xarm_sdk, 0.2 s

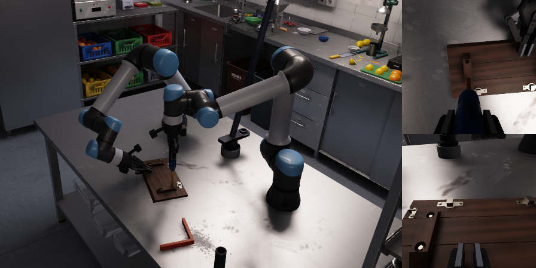R 457 -74 798, -80 29 -53, 34 94 0, 10. L 433 92 973, -2 -1 -100, -39 -92 2, 32. Camera 1267 1269 1892, -56 -67 -50, -79 62 5
right.set_servo_cartesian([457.3, -74.2, 797.5, 179.8, -58.1, 160.1])
right.set_gripper_position(100)
left.set_servo_cartesian([432.8, 92.4, 972.6, 179.0, 0.7, -22.7])
left.set_gripper_position(322)

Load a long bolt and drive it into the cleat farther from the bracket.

right.set_servo_cartesian([457.3, -74.2, 795.5, 179.9, -58.1, 160.1])
left.set_servo_cartesian([432.8, 92.4, 970.6, 179.0, 0.7, -22.7])
left.set_gripper_position(225)
